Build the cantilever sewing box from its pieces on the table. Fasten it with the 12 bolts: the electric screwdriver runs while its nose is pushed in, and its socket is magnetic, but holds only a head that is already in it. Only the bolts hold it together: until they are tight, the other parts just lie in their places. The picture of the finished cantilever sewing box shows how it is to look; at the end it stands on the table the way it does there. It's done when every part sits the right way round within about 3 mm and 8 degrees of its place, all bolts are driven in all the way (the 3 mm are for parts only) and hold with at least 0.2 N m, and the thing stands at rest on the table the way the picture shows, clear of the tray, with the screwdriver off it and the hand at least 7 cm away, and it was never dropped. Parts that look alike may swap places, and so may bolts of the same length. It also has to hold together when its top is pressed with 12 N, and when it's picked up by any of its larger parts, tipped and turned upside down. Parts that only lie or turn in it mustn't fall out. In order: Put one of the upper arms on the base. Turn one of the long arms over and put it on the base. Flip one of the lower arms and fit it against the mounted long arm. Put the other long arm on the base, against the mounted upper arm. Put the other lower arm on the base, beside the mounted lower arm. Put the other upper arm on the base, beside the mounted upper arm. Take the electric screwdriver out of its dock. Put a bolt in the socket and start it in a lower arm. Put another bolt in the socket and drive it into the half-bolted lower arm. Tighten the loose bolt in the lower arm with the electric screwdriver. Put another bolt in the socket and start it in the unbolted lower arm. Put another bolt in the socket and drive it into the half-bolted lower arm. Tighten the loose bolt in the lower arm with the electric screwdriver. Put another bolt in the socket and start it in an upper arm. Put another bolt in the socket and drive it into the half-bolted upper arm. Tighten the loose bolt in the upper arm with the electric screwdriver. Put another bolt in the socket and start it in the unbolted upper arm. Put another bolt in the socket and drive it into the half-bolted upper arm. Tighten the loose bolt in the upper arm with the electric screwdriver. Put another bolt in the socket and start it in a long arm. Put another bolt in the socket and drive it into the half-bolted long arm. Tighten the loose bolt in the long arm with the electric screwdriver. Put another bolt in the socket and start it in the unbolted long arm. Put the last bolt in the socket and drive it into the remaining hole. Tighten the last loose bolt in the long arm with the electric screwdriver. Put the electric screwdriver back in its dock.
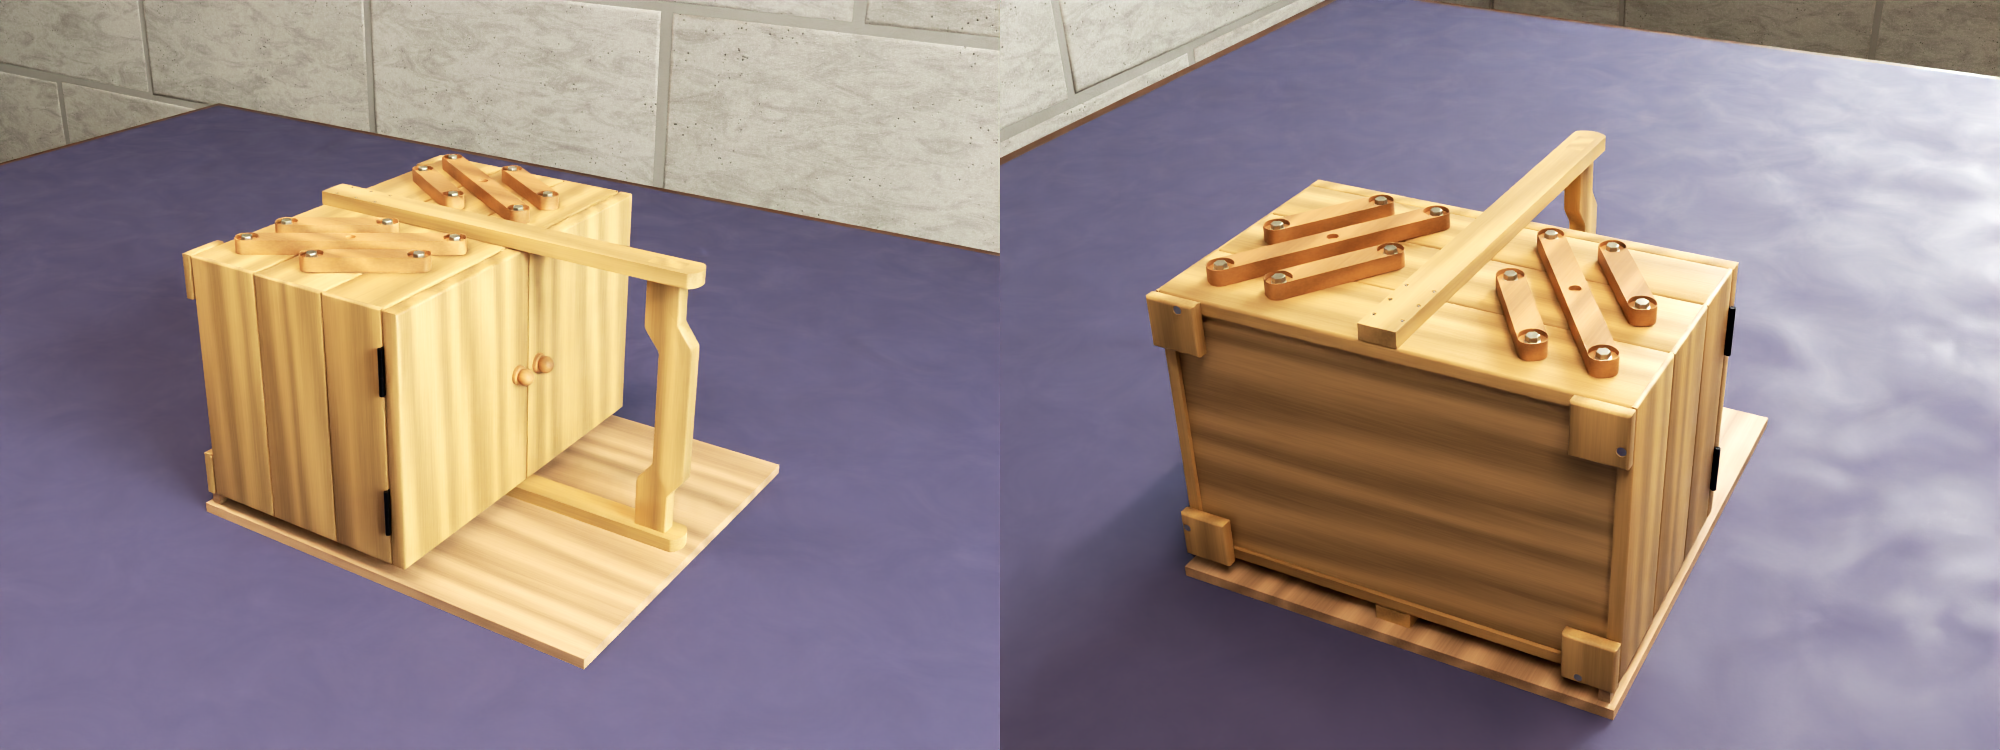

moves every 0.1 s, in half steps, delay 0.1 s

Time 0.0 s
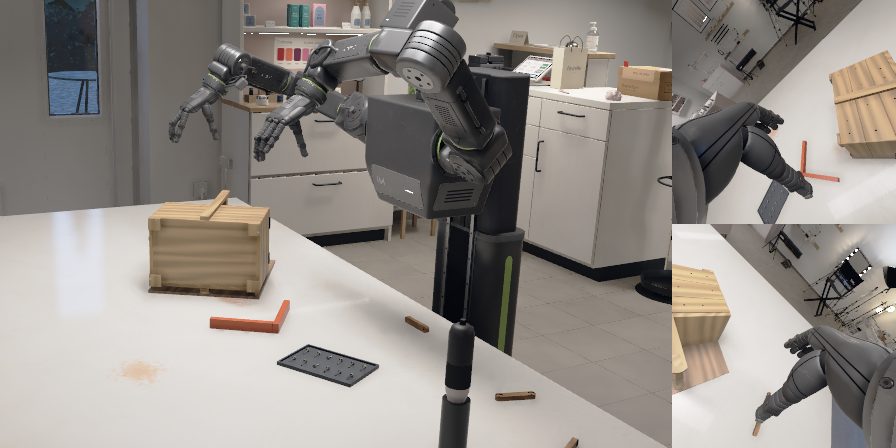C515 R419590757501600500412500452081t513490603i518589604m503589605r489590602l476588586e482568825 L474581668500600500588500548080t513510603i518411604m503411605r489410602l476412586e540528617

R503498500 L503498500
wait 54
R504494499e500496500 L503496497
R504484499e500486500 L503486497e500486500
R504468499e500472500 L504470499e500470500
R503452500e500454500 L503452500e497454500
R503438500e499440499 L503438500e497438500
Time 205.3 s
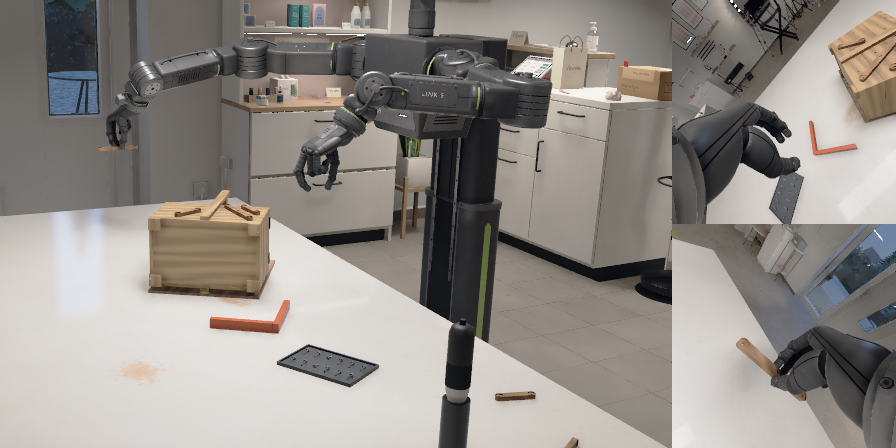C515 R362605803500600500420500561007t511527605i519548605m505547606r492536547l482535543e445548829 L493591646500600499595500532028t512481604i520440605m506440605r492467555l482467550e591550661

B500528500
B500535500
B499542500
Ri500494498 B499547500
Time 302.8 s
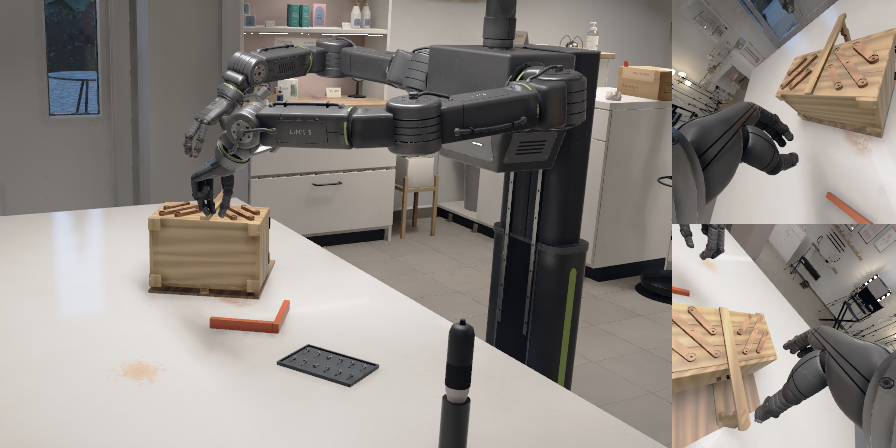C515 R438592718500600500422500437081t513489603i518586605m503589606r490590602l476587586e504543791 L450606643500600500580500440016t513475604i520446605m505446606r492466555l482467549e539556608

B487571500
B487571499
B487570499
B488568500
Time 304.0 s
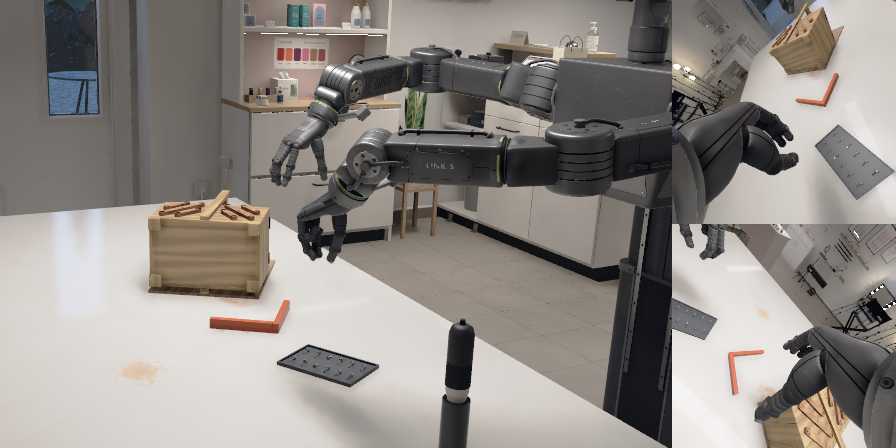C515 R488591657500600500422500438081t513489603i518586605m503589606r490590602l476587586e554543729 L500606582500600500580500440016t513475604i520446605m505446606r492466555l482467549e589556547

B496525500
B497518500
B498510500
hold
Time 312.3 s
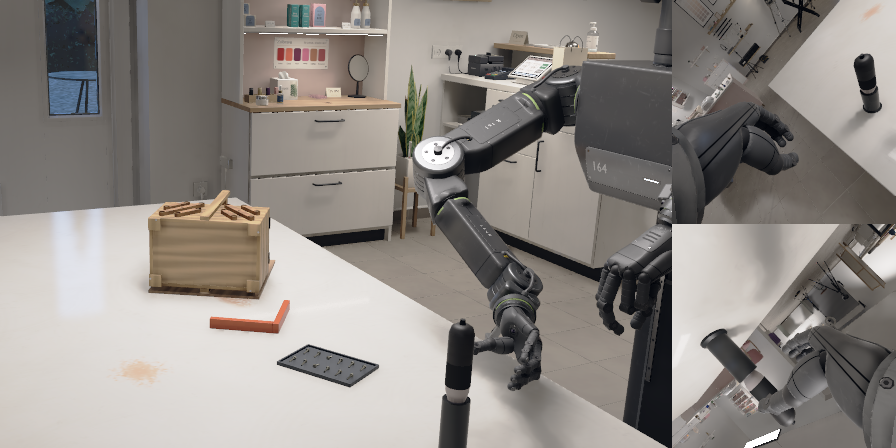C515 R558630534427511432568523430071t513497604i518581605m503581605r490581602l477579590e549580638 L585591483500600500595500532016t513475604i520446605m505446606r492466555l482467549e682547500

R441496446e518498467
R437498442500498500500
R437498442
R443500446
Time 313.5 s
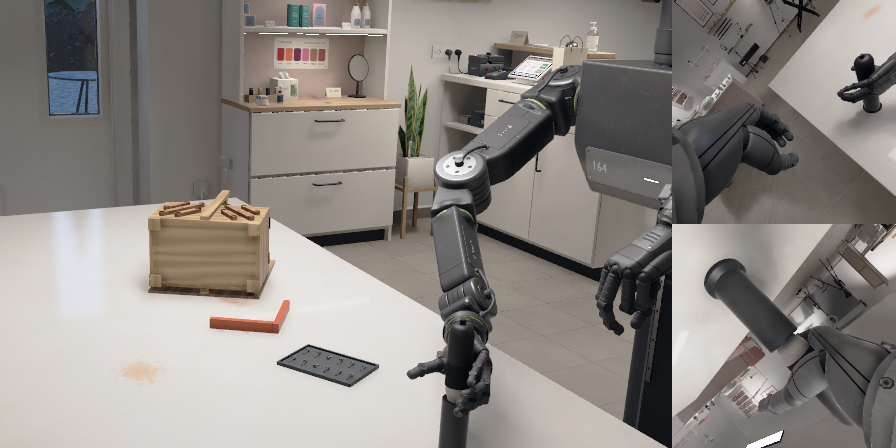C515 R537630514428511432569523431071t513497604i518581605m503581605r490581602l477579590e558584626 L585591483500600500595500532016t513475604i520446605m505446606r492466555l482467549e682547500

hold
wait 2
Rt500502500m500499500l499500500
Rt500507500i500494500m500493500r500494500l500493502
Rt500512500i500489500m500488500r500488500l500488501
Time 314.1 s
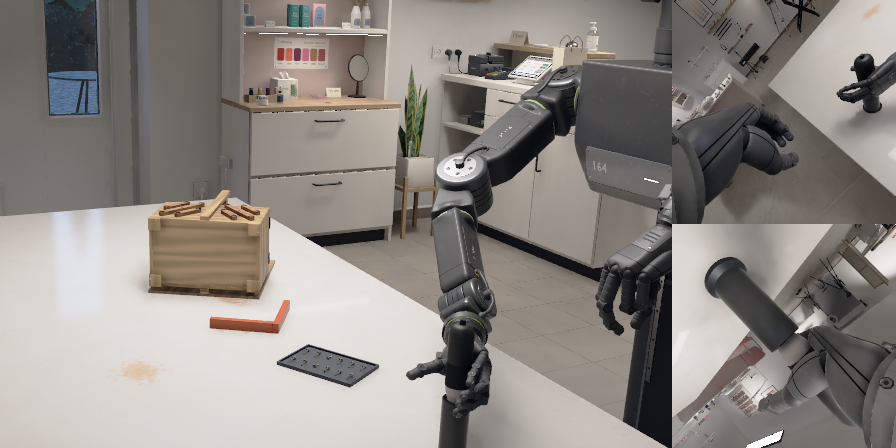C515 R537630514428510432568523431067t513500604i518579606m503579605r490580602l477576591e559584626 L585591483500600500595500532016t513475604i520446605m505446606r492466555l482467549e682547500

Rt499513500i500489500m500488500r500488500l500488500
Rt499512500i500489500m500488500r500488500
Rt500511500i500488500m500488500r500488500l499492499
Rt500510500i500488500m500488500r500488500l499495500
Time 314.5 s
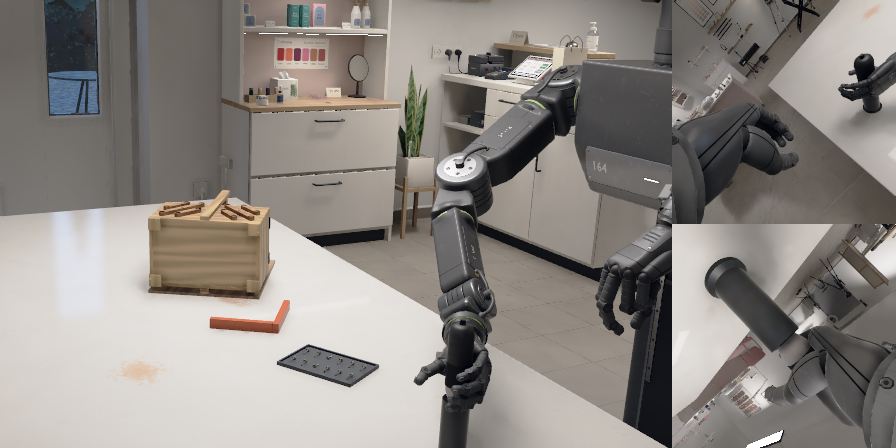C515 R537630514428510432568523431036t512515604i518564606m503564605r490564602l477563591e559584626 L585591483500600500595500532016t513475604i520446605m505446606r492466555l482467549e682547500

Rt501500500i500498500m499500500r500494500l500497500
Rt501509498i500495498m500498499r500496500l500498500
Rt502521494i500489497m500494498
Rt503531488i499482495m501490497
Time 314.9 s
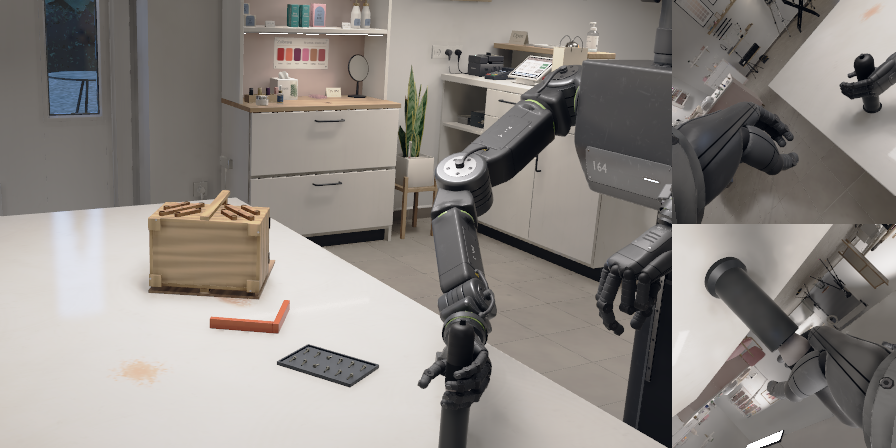C515 R537630514428510432568523431017t514526603i518555604m503558604r490556602l477558591e559584626 L585591483500600500595500532016t513475604i520446605m505446606r492466555l482467549e682547500

Rt502524490m500492498
Rt501511495m500494499r500494500l500493500
R500496506t498478508i501510503m500504503r499500500l501500500
R495496510t498477508m500505503r500499500l501499500
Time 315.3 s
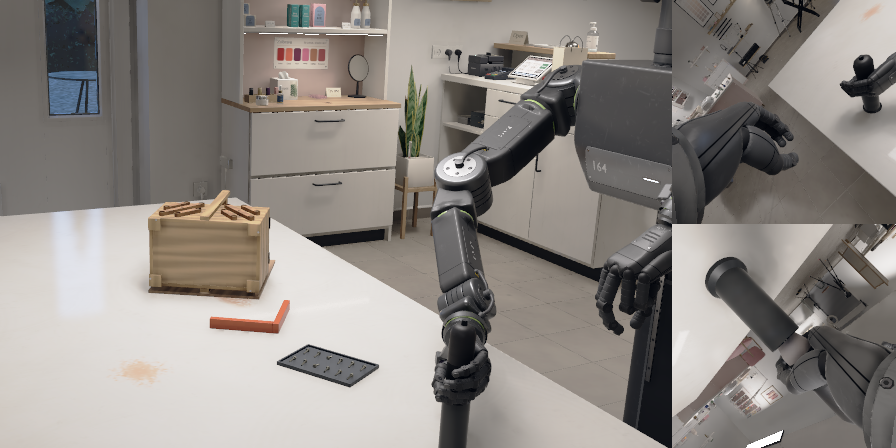C515 R537630514428510432569523431000t514539599i517549603m503550603r490553602l477554592e558584626 L585591483500600500595500532016t513475604i520446605m505446606r492466555l482467549e682547500

R494496511t499484506i501507502m500499502r500495500l500496500
R495498510t500497501r500495500l500496500
Rm500495500r500494500l500495500
Rm500495500r500494500l500495500
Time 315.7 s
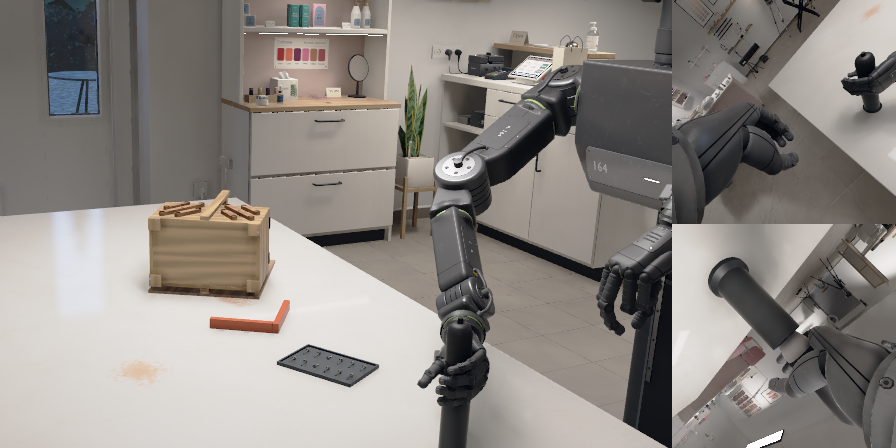C515 R536630515428510432568523431017t513524605i518557605m503549605r489549602l477551592e558584627 L585591483500600500595500532016t513475604i520446605m505446606r492466555l482467549e682547500

Rt500501500m500495500
Rm500495500r500495500l500495500
Rt500502500m500499500r500501500l500498500
Rt501514496i499492498m500498498l500501500
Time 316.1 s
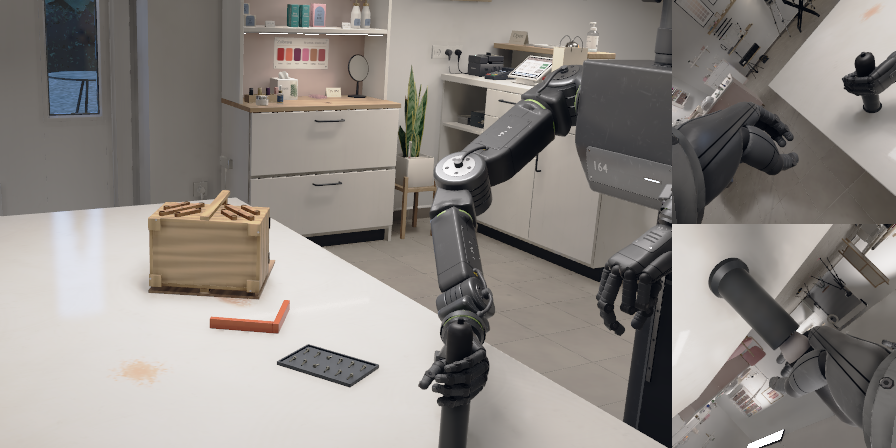C515 R536630515427511432568523431013t513525605i518557605m503544605r489544603l476546592e558584627 L585591483500600500595500532016t513475604i520446605m505446606r492466555l482467549e682547500

Rt503525490i499486496m500496497
Rt504529485i499483494m500493496
Rt502519489m500495497
R498496507t501511495i500487495m501496498r500498500l500498500
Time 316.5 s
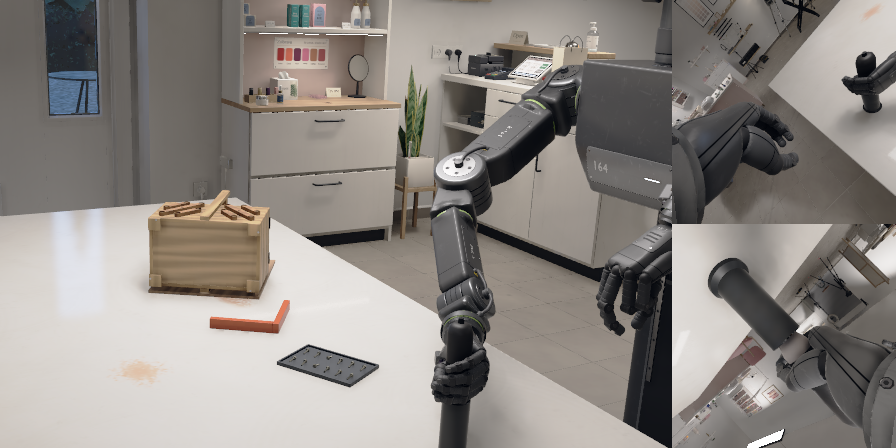C515 R536630515427511432568523430000t514545597i517550603m503539602r489546603l476548592e558584627 L585591483500600500595500532016t513475604i520446605m505446606r492466555l482467549e682547500

Rt501508497i500486495
Ri500485495m500497500
Rt501509495i500485494r500498500l501498500
Rt501511495m500497499
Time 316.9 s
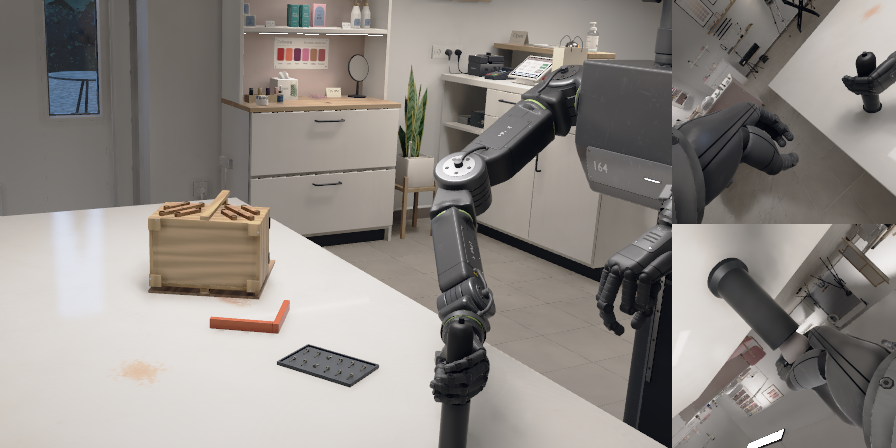C515 R536630515427511432568522430000t514544598i518549604m503537602r489544603l476546592e558584627 L585591483500600500595500532016t513475604i520446605m505446606r492466555l482467549e682547500

Ri499485494
Rt501510495
hold
R498490507
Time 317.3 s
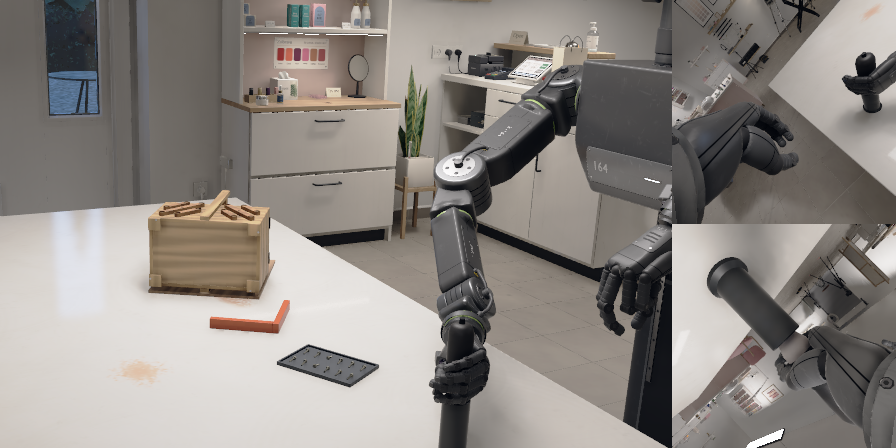C515 R536630515427511432568522430000t514544599i518549604m504536602r489543603l477544592e558584627 L585591483500600500595500532016t513475604i520446605m505446606r492466555l482467549e682547500

R498482507
R498464507i499484493
R498446507m500498499r500499500l500499500
R500428506i497484493
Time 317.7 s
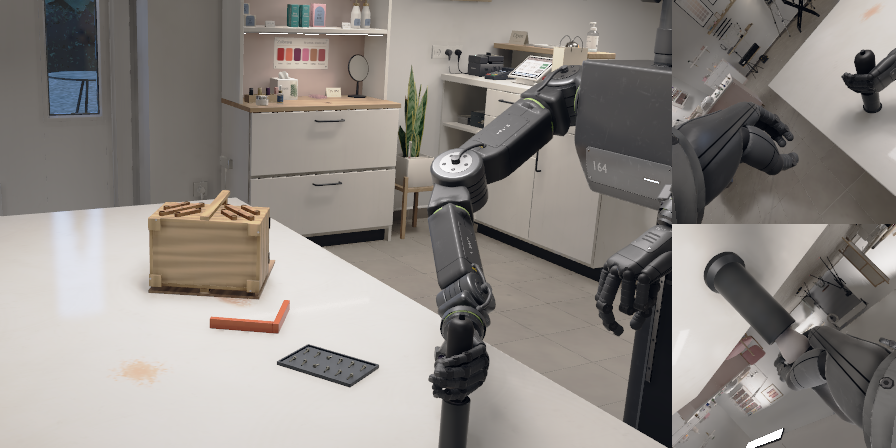C515 R536626515427510432568523430000t514544598i522547603m504536601r489543603l477544592e555581628 L585591483500600500595500532016t513475604i520446605m505446606r492466555l482467549e682547500

R501416504i495487494l501498499
R500410503500500500500l501498499
R500408503t503510496i500485494
R501412501i500485493
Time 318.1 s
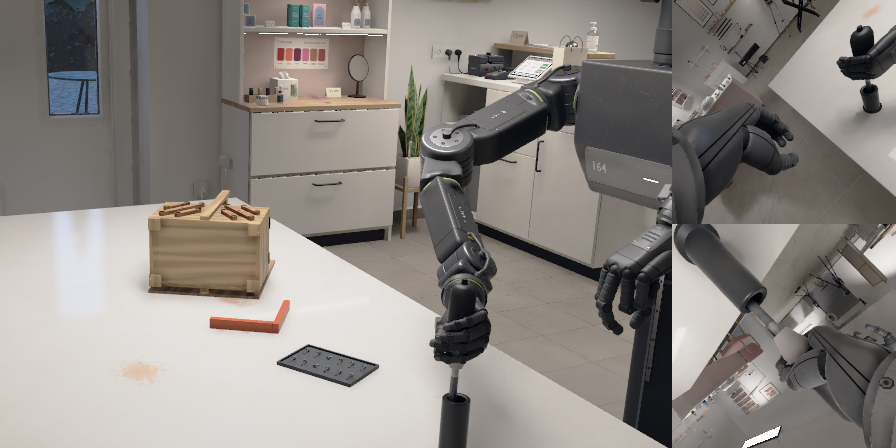C515 R536612515427510432568523430000t513544598i516548603m504535601r489542603l478543591e549569629 L585591483500600500595500532016t513475604i520446605m505446606r492466555l482467549e682547500

R500420503i500484493l500501500
R501436504e487438495
R501452504l499501500
R503472503
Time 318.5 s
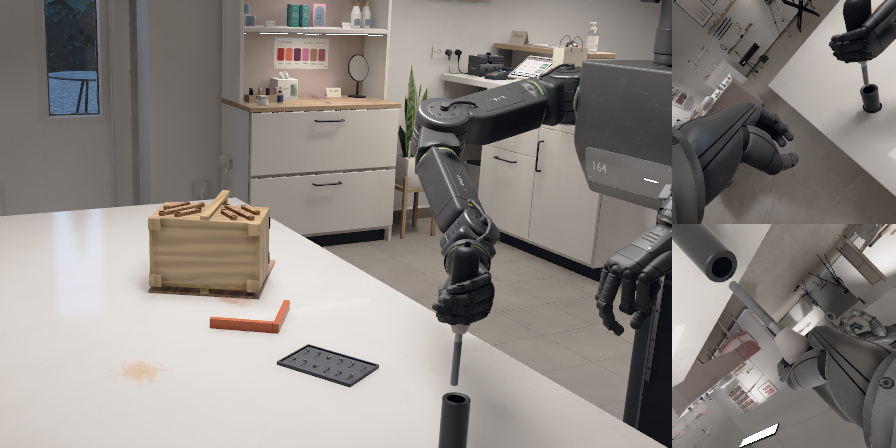C515 R536601515427510432568523430000t513544599i514549604m504535601r489542603l477543591e546559629 L585591483500600500595500532016t513475604i520446605m505446606r492466555l482467549e682547500

R501484501t503510496
hold
Ri502483492r500499500
R501496504
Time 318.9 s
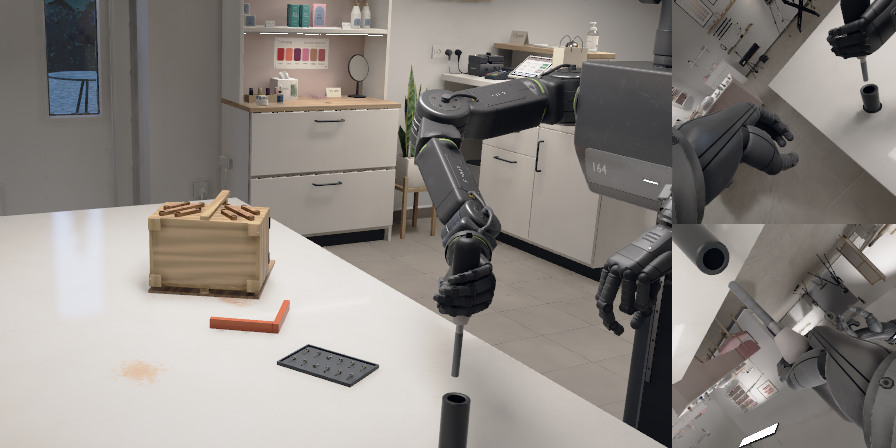C515 R536600515427510432568523430000t513544599i518548604m504535601r489542603l477544591e546557628 L585591483500600500595500532016t513475604i520446605m505446606r492466555l482467549e682547500

Ri499483492
R501496504501500499500t501510495i494489495l501499500
Ri495490496m500498500l501498500
Rt503510496i497488495
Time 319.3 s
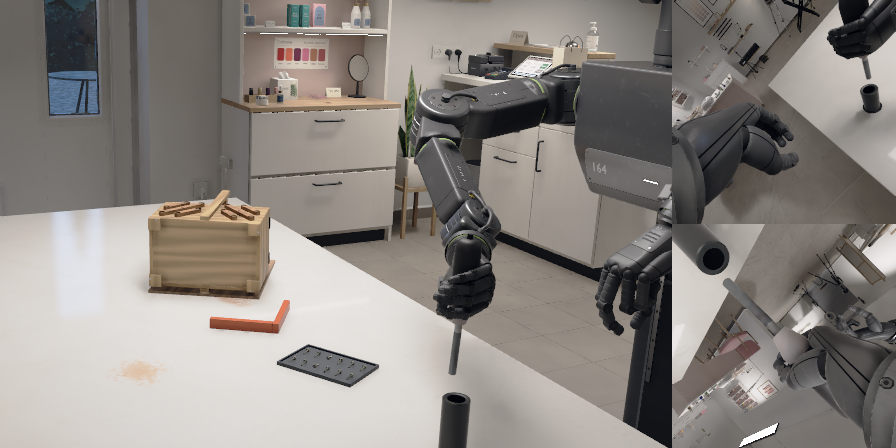C515 R536600515427510432568523430000t513544599i519545603m504535601r489541603l477544591e546556628 L585591483500600500595500532016t513475604i520446605m505446606r492466555l482467549e682547500

hold
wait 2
Rt504510495l501498499
hold
Ri498487494
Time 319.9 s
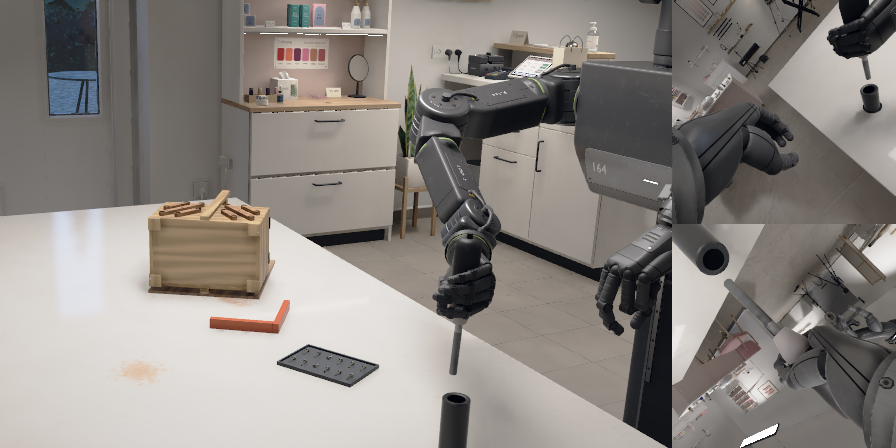C515 R536600515427510432568523431000t513544599i519545603m504534602r489541603l478543591e546556628 L585591483500600500595500532016t513475604i520446605m505446606r492466555l482467549e682547500

Rt505509496
hold
Rl500499500
hold
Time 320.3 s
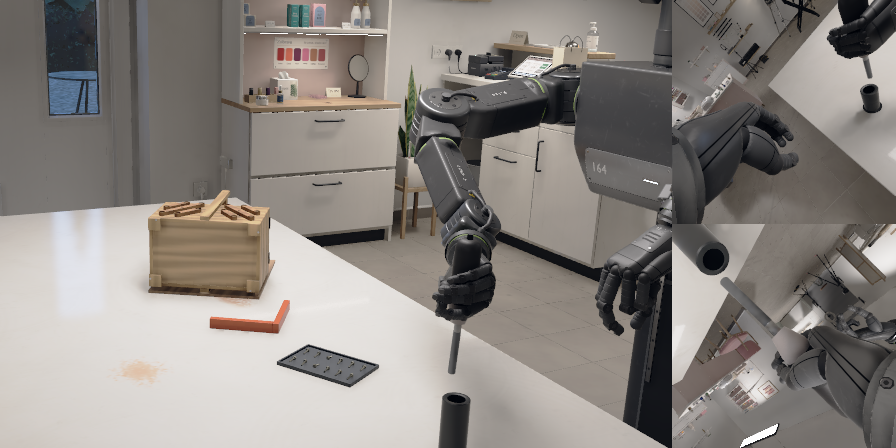C515 R536600515427510432568523431000t514543599i522543602m504534601r489541603l478543591e546556628 L585591483500600500595500532016t513475604i520446605m505446606r492466555l482467549e682547500

hold
Ri494488494
hold
Rl501498499
Rt504510496
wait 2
Ri494488494
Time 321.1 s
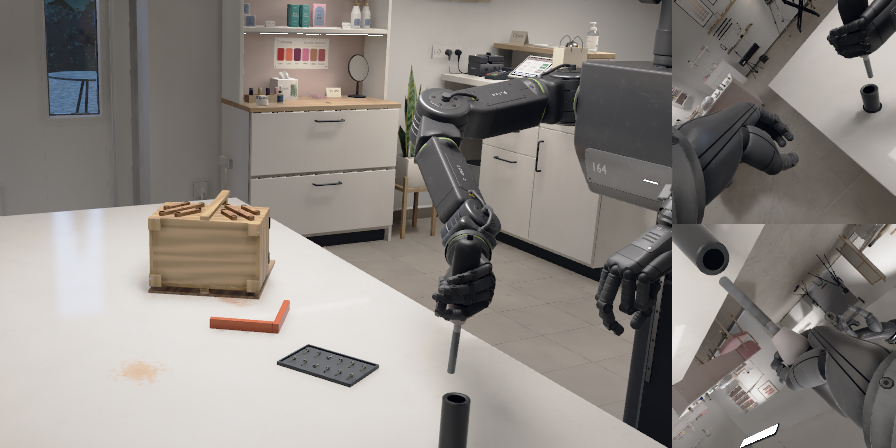C515 R536600515427510432568523431000t515543599i523542602m504534601r489541603l479542590e546556628 L585591483500600500595500532016t513475604i520446605m505446606r492466555l482467549e682547500

Rt505510496
Ri495488494
Rt507510496i498488494
hold
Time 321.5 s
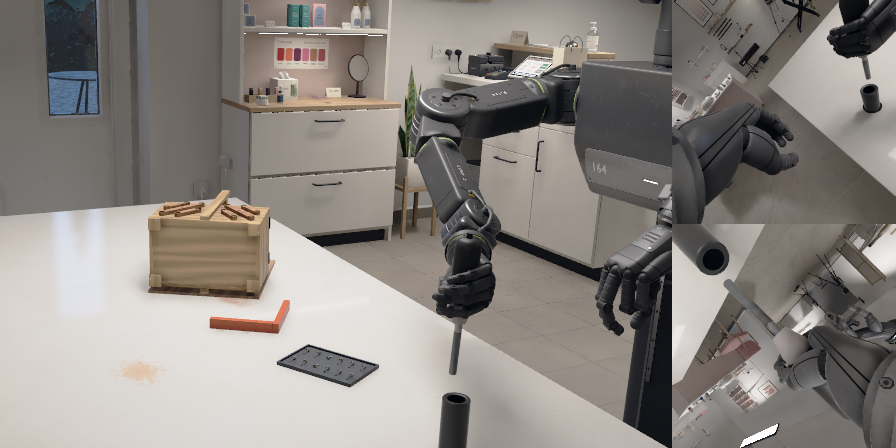C515 R536600515427510432568523431000t513543599i519545603m504534601r489541603l478542590e546556628 L585591483500600500595500532016t513475604i520446605m505446606r492466555l482467549e682547500

Ri498487494
Rt508510495
Rt508511495r500499500 Lt500502501i500497501m500501499
Lt500510502i499487502m499509492
Rm500499499l499500500 Lt500523502i497475501m499518476
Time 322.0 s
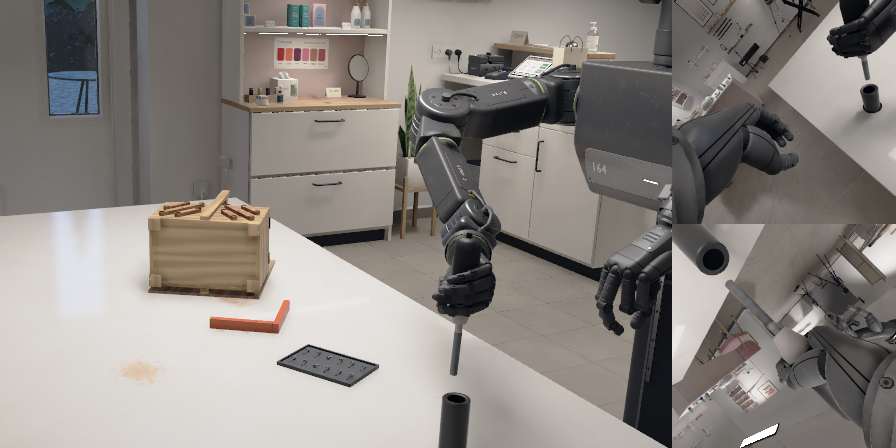C515 R536600515427510432568523431000t513543599i515548604m504534601r489541603l478542590e546556628 L585591483500600500595500532018t513476605i520445606m505447605r492466555l482467549e682547500

Lt500530499i494471498m500516464
Ri501483492 Lt500525497i494478496m501507470
Rl500499500 Lt500515497
Rt507511496 Lm501500495
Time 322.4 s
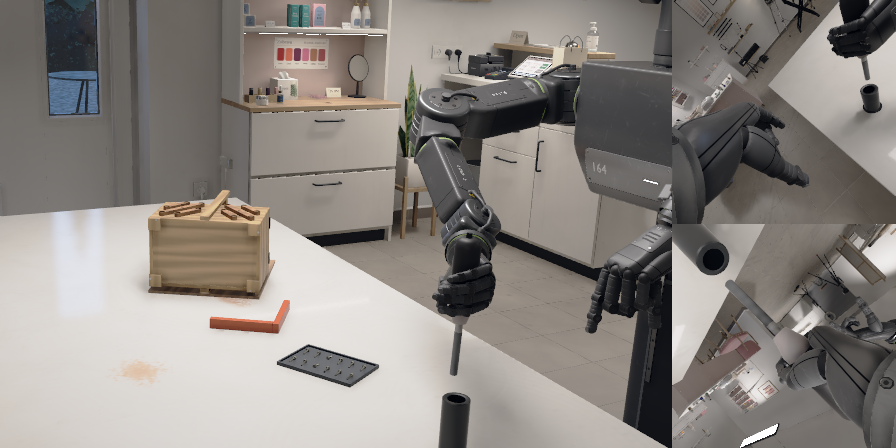C515 R536600515427510432568523431000t513543599i518547604m504534601r489540603l477542590e546556628 L585591483500600500595500532054t513507604i514414605m505464568r492466555l482467549e682547500

Ri498484492 Lm500499496
Rl501498500
Rt507511495 B500498500
B502492500
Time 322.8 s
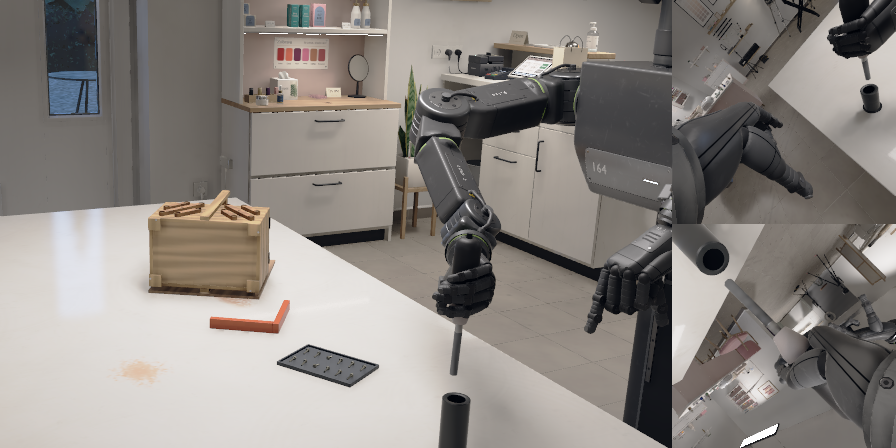C515 R536600515427510432568523431000t513543600i516547604m504533601r489540603l477541591e546556629 L585591483500600500595500532059t513511603i513414605m505463563r492466555l482467549e682547500

Ri501483492l501498499 B504484500
L497496508499500499500 B506475500
Ri501483492 B508466500
L498496507 B511458500
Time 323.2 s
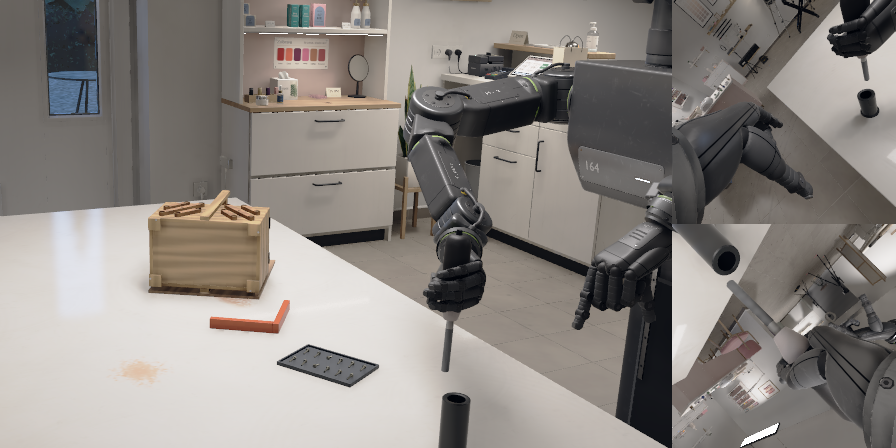C515 R530600521427510432568523430000t513543600i514548604m504533601r489540603l477540590e539556637 L580592489500600500595500532059t513511603i513414605m505463562r492466555l482467549e675547508

Rl500499500 B512452500
Rt506511495i498482491 B513447500
B515442500
Rl502498500 B516437501
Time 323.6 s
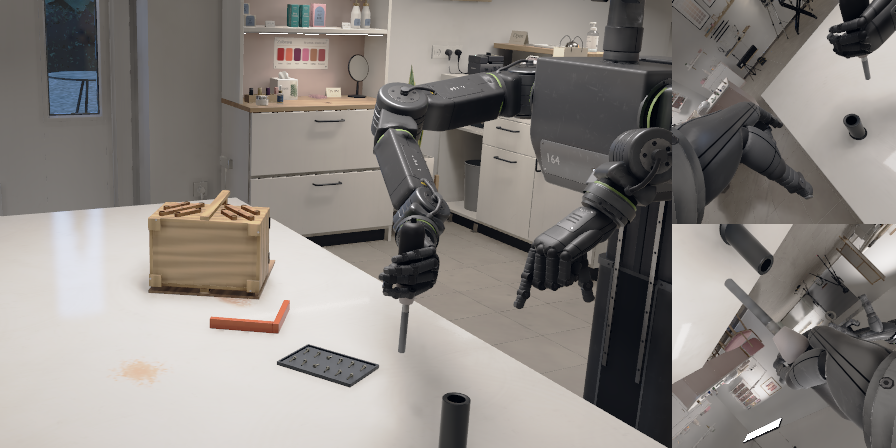C515 R515600538427510432568523430000t514543600i518547604m504533601r489540603l476540591e523556654 L564591506500600500595500532059t513511603i513414605m505463562r492466555l482467549e659547525

Ri499483492 B516434501
B516432500
Rt506511495 B517432500
Ri498482491 B517433500
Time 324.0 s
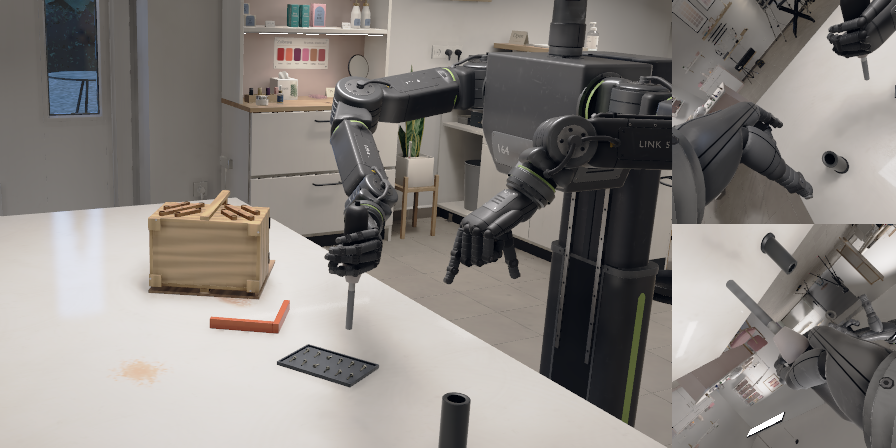C515 R495600560427510432568523431000t514543600i519547604m504533601r489540603l476540591e503556676 L544591528500600500595500532059t513511603i513414605m505463562r492466555l482467549e639547548

B516435500
B515438500
Ri500483491 B515442500
Rl502499499 B513446500
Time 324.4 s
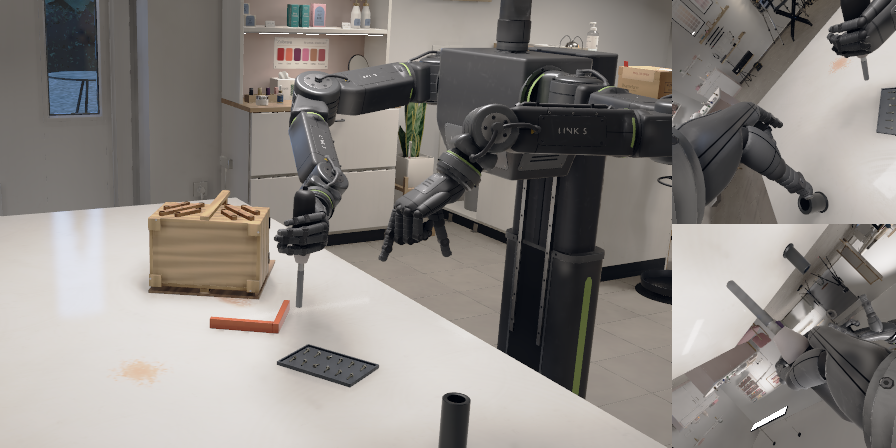C515 R476600581428510432568523431000t514543600i516547604m504533601r489540603l476540591e484556696 L525591549500600500595500532059t513511603i513414605m505463562r492466555l482467549e620547568

B512452500
B510460500
Rl502498499 B508468500
R504498499t505511495 B506475500
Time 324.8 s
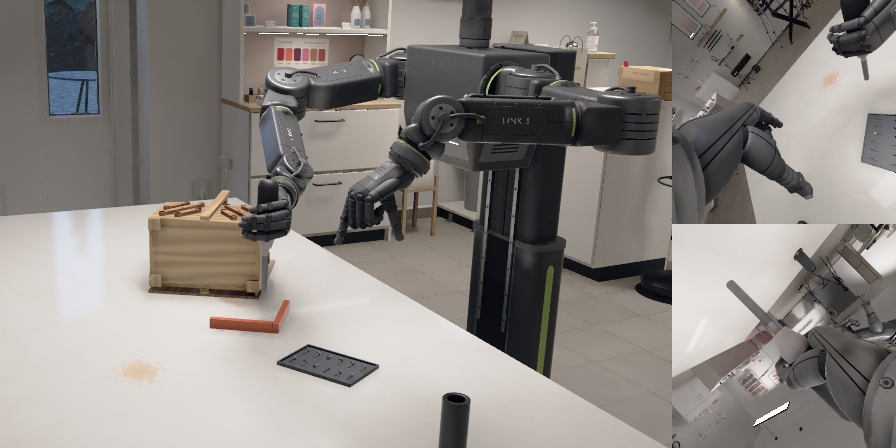C515 R462600596428510432568523431000t513543600i517547604m504533601r489540603l477539590e471556710 L511591564500600499595500532059t513511603i513414605m505463562r492466555l482467549e608547582

B504484500
Rl501499500 B502493500
hold
Ri500482491
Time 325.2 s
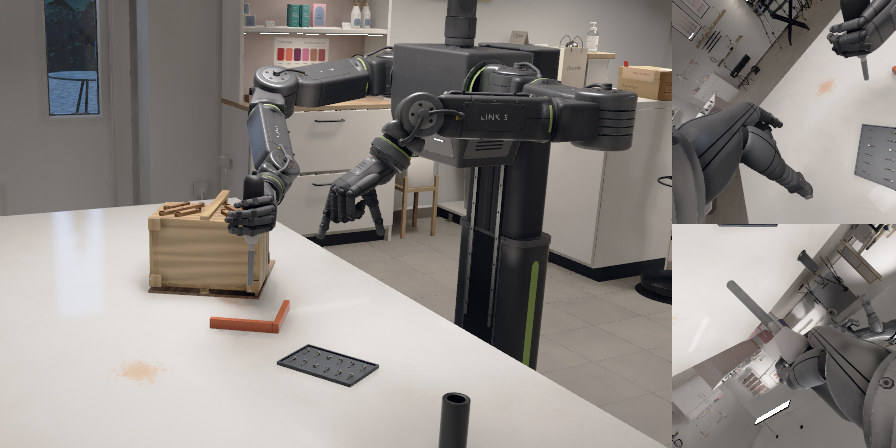C515 R458600600428510432568523431000t513543600i517547604m504533601r489540603l477539591e468556713 L507591568500600499595500532059t513511603i513414605m505463562r492466555l482467549e605547585

hold
hold
hold
hold
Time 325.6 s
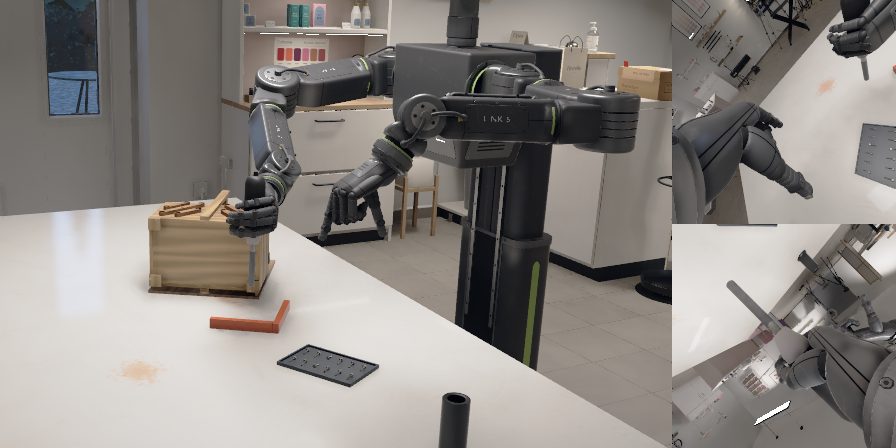C515 R458600600427510432568523431000t513543600i518547604m504533601r489540603l476539591e468556713 L508591568500600500595500532059t513511603i513414605m505463562r492466555l482467549e604547585

hold
hold
hold
hold
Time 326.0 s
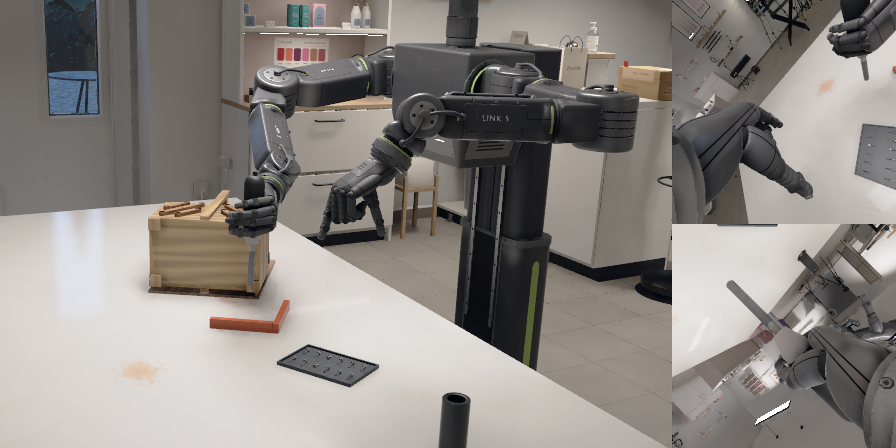C515 R458600600427510432568523431000t513543600i518547604m504533601r489540603l476539591e468556713 L508591568500600500595500532059t513511603i513414605m505463562r492466555l482467549e604547585

hold
hold
Rl502498499
hold
Ri499482491l503498499
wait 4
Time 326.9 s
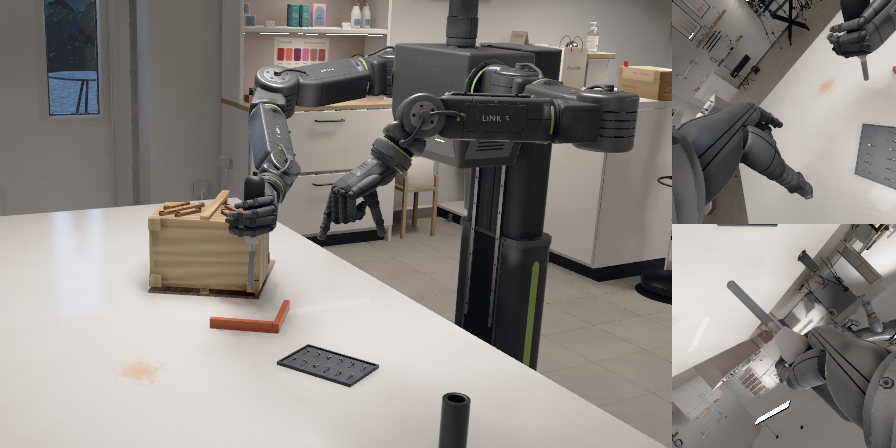C515 R458600600427510432568523431000t513543600i517547604m504533601r489540603l477539590e468556713 L507591568500600500595500532059t513511603i513414605m505463562r492466555l482467549e604547585

Rl501499499
hold
hold
hold
hold
hold
hold
hold
hold
Rl500499500
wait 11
L501500504t500498501i500498500
L501508507
Ri500481490 L500520511500502500500t500497501i499504501
L500540517t500495501
L498562524500504500500t500493500i500507498
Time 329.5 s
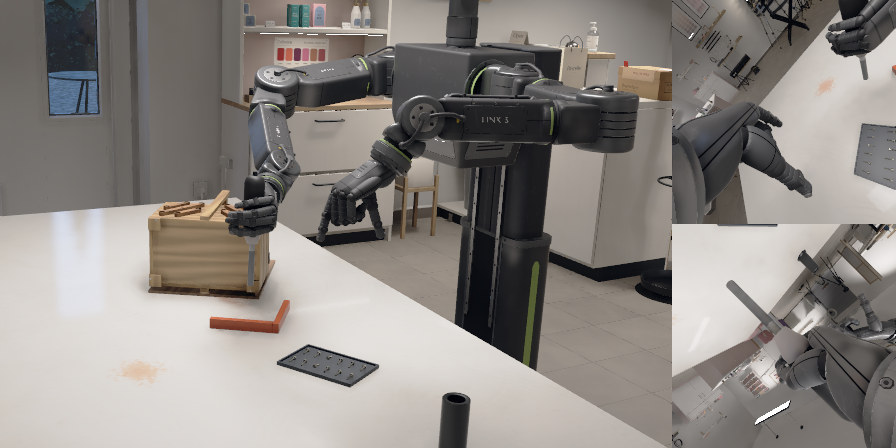C515 R458600600427510432568523431000t513543600i517547604m504533601r489540603l477539590e468556713 L507593569500600500595500532056t513508604i513415605m505463562r492466555l482467549e604548585

Rl500499500 L496582531500504500500t500491496i500510491
L496596537500506500500t500489489i500510487
L495602538500506500500t500489487i500509488
L495606541500506500500t500491490i501509494
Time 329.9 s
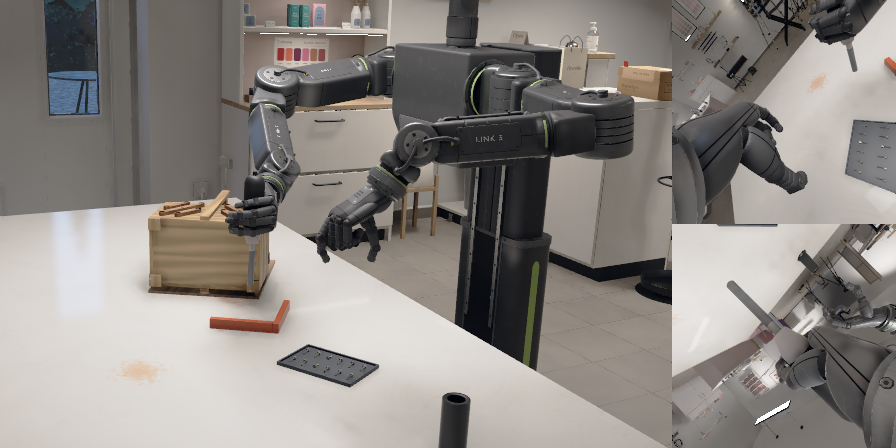C515 R458600600427510432568523431000t513543600i516547604m504533601r489540603l476539591e468556713 L506607573500600500596500529036t513495598i513429595m505463562r492466555l482467549e603550585

L495606541499506501500t500490495i501510498
L495606541499506501500t501490498i501511500
L495596538500506500500t501488499i501511500
L495584535500506500500t501491500i500505500
